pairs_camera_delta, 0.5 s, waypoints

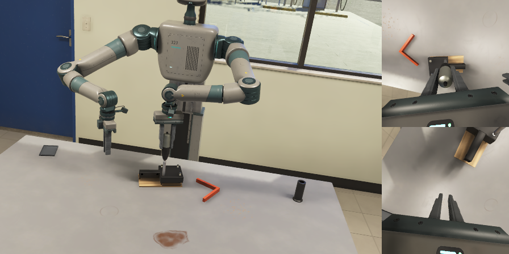R -395 112 1882, -9 92 39, 43 39 -81, 19. L -115 86 1844, -10 92 39, -96 2 -29, 37. Camera 1020, 10 -92 -39

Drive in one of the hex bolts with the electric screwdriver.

R: position x=+0 y=+0 z=+0 grip=-1 | L: position x=+0 y=-1 z=-1 rotation rx=+0.0 ry=+0.2 rz=-0.2 grip=-27
